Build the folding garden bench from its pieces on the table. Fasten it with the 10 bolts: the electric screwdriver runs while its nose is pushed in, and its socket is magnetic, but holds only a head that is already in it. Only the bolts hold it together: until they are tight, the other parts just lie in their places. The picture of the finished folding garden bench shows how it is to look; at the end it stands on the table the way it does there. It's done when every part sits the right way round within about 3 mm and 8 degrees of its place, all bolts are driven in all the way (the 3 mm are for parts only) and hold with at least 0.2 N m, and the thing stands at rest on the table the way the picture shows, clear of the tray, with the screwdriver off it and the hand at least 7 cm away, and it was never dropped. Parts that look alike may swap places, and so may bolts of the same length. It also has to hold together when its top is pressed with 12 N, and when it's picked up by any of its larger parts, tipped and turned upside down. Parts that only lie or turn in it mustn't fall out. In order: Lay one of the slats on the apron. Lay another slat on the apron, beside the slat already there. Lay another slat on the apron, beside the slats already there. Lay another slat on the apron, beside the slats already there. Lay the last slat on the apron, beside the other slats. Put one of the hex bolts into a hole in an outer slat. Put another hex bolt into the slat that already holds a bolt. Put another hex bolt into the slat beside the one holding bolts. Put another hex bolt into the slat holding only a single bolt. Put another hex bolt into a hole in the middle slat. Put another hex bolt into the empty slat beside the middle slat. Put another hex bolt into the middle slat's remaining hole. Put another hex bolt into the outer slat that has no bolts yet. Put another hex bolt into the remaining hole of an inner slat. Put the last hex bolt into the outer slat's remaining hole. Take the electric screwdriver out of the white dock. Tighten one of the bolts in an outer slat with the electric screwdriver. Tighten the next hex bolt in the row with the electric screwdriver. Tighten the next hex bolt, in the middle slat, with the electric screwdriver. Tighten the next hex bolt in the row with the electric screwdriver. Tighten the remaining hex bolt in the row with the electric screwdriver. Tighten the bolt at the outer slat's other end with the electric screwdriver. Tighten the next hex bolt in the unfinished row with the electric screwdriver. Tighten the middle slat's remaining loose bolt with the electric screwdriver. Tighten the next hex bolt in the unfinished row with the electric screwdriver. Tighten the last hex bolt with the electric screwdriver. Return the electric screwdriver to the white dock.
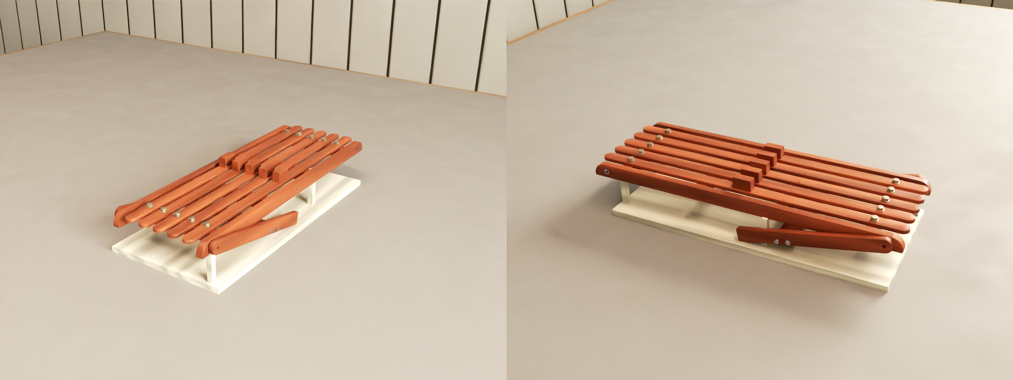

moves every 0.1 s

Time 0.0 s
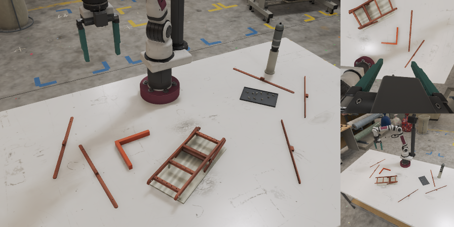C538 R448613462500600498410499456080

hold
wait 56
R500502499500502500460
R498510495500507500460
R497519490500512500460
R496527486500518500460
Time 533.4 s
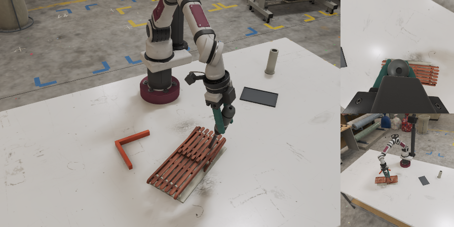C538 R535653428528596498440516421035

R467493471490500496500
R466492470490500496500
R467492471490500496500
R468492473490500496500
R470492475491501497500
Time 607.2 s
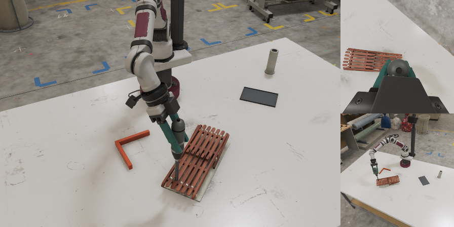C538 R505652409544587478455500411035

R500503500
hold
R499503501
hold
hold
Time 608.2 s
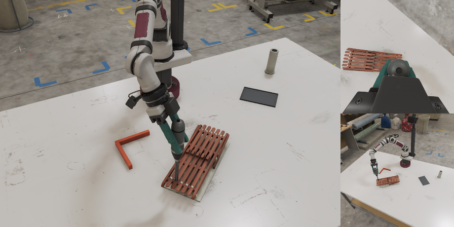C538 R505652409544587478455499411035

R499504500
hold
hold
hold
R500503500
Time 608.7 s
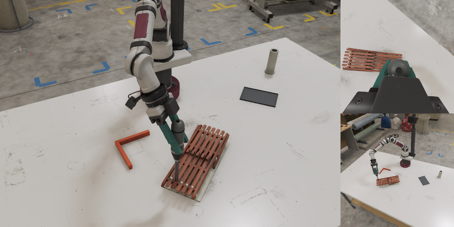C538 R505653409544587478455500411035

hold
R500503501
hold
hold
R500503500
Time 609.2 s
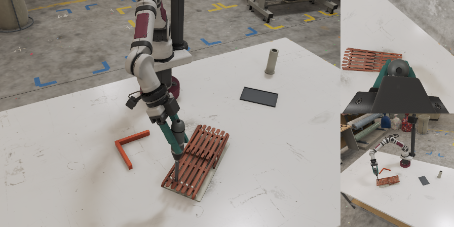C538 R505653409544587477455499411035

hold
hold
hold
R500503500
hold
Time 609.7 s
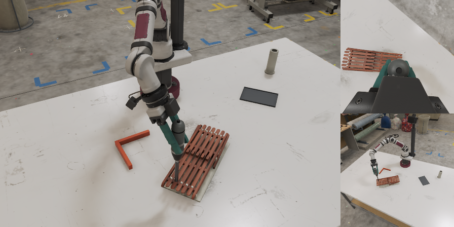C538 R505653409544587478455499411035

hold
hold
hold
hold
R499503500
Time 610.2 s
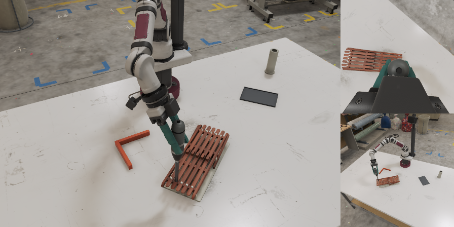C538 R505653409544587478455499411035

hold
hold
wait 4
R500502501500501501500
R501500501
R501498500
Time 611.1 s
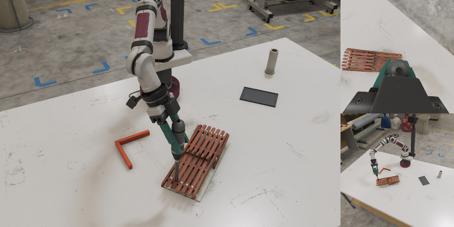C538 R505653409543587477454499411035

R500498500
R498499500501500499500
R496498500501500497500
R493498499501501495500
R492499499501500494500
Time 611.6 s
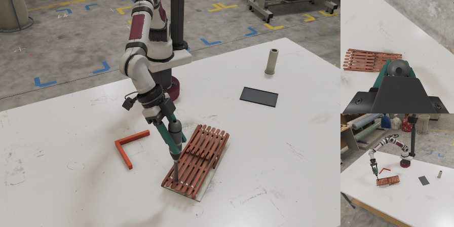C538 R503653409548585478454503411035

R490499499500500493500
R489499500500500493500
R489500499501500493500
R489500499501501492500
R489500499501501492500
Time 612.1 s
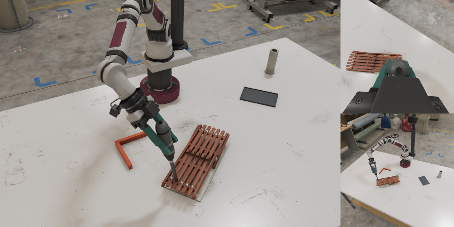C538 R498653408560577478455509411035

R489501499501500492500
R489502500501500492500
R489502500501500493500
R489503500501500493500
R489503500501500493500
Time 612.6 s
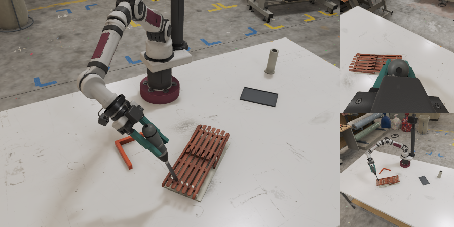C538 R491654408573565478458518411035

R490503500501500493500
R490503500501500494500
R492502500501500496500
R496500499501500499500
R499496500
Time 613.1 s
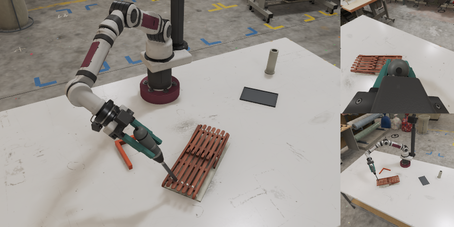C538 R487655408578559479459522411035

R502493501500500502500
R506492502500500506500
R511492503500500510500
R516492505499500513500
R518492506499500515500
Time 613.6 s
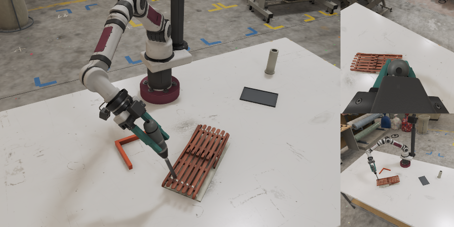C538 R493651410567571478456514411035

R518491506499499515500
R517491506499499515500
R516492506499500513500
R514493506499500511500
R511494503499500508500
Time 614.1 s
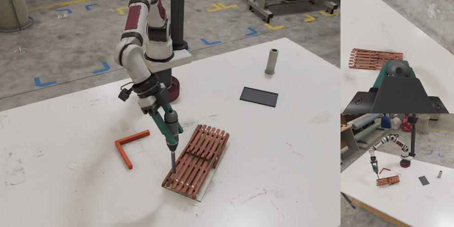C538 R502647412547585477454501411035

R508495501500500506500
R505496501500500504500
hold
hold
hold
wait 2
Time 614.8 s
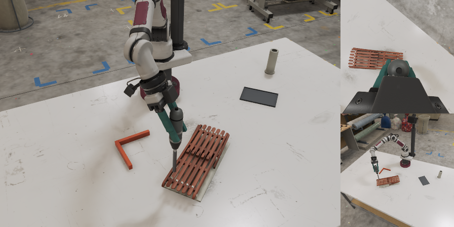C538 R504646412543587477454499411035

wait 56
R499500499
R497502499
R496503498
R496503498
R497503498
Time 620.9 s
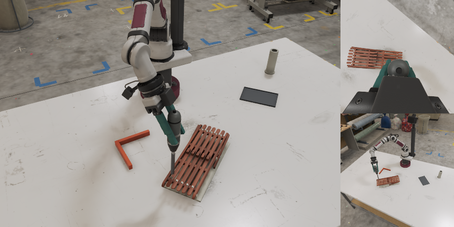C538 R502648412543587477454499411035

R498504499
R498504499
R499504499
R499503500
R499503500
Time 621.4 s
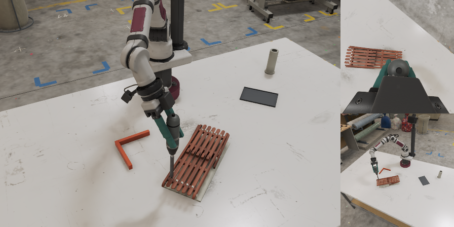C538 R501650411543587477454499411035

R500503500
hold
R500500500
R500500500
R500501500
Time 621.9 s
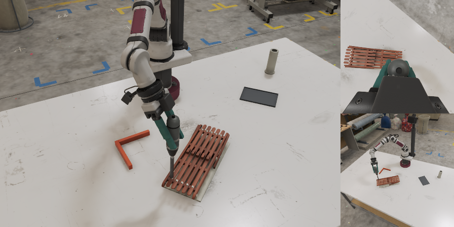C538 R502651411543587477454499411035

R501502500
R501503499
R500503499
hold
R499503500
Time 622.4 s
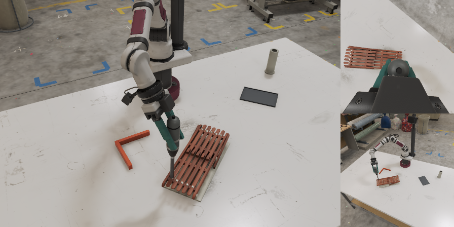C538 R502652411543587477454499411035

hold
hold
hold
R501502501
hold
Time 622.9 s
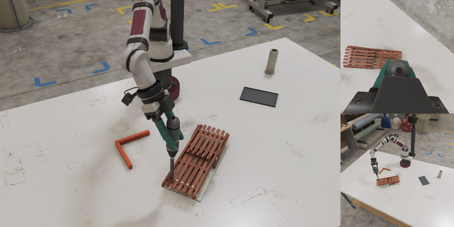C538 R502652411543587477454499411035

R500502500
hold
hold
R500502501
hold
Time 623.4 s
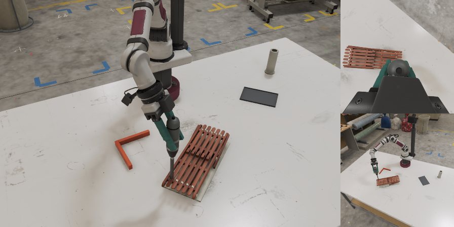C538 R501652411543587477454499411035

R500503500
hold
R500503500
hold
hold
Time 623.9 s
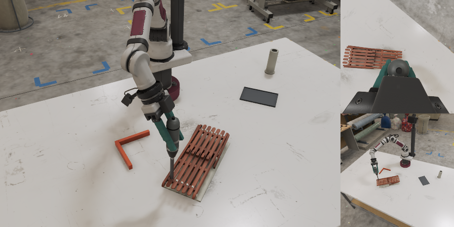C538 R501652411543587477454499411035

R500503501
hold
hold
hold
hold
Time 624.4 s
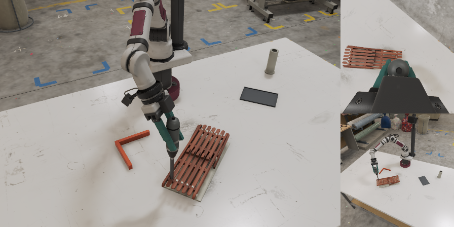C538 R501653411543587477454499411035

hold
hold
R500503500
hold
hold
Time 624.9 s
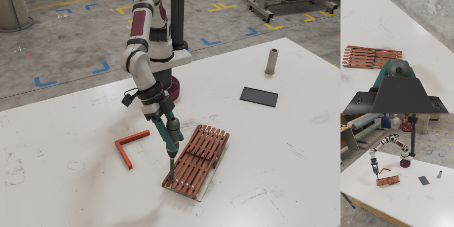C538 R501653411543587477454499411035

hold
R500503501
hold
hold
R500503500
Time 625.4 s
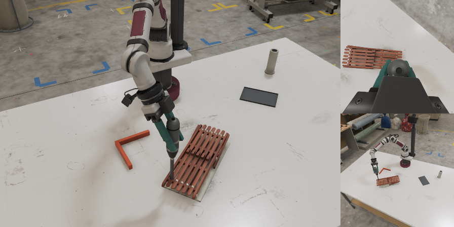C538 R501653411543587477454499411035

hold
hold
hold
hold
hold
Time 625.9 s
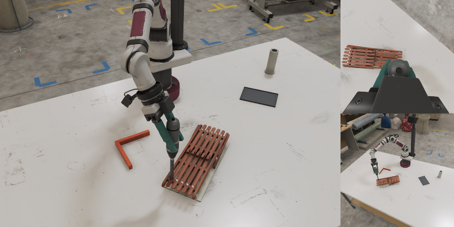C538 R501653411543587477455499411035

hold
hold
hold
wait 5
R500500501
R500499501
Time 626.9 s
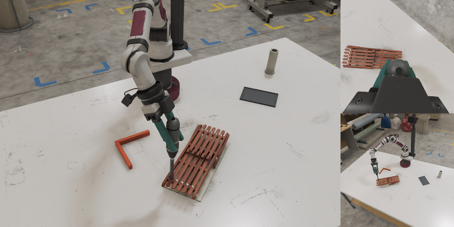C538 R501653411543587477454499411035

R500499500
R499499500501499499500
R496498500501499498500
R494498500501500496500
R493498499500500494500
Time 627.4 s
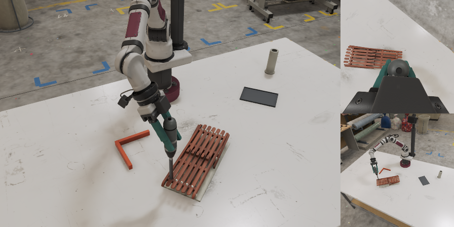C538 R500653411547585478455502411035

R491498499500501493500
R490499499501501493500
R489499499501500493500
R488500499501500492500
R488500499501500492500
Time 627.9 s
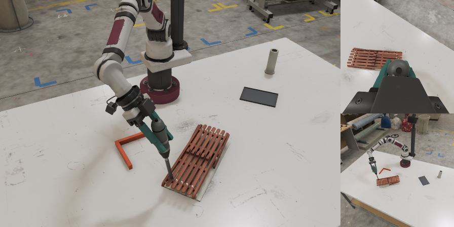C538 R494653410560577479456510411035

R488501499500500492500
R488501499500500492500
R488502499501501493500
R489503498501501493500
R488503499501500493500
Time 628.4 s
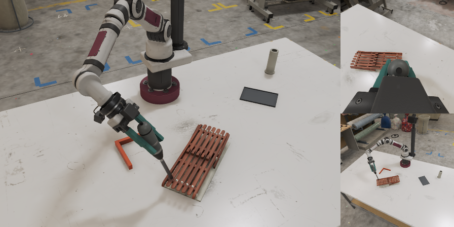C538 R488654410572566479458518411035

R489503499500500493500
R489503499500500494500
R491502499500500495500
R495500500
R498497500
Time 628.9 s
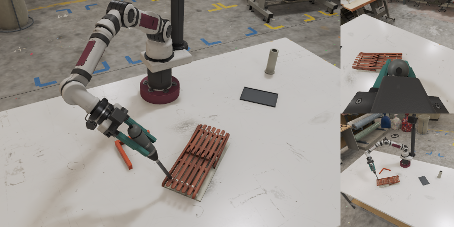C538 R484655410578559480460522411035

R501494500500500501500
R504491501500500503500
R510490502500500507500
R515490502499500511500
R518488502499500514500
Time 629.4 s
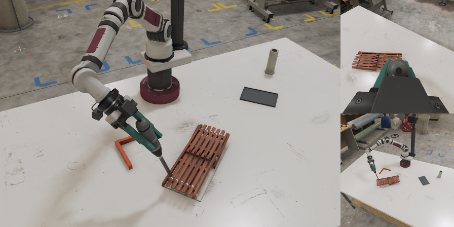C538 R488651410569569479457516411035

R520487502499500515500
R521487502499500515500
R519487502499500513500
R517487502499500512500
R515489502499500510500
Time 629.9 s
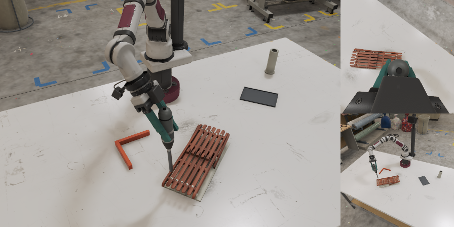C538 R498644411551583478454504411035

R511491501499499508500
R508494501500499505500
R504497500500500502500
R501499500
R499499500500500500500
hold
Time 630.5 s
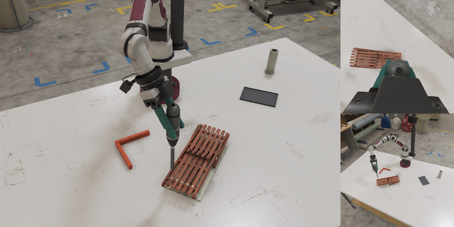C538 R502642411544587477455500411035

hold
hold
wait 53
R501498501500500501500
R506493505501500501500
R513488509502500501500
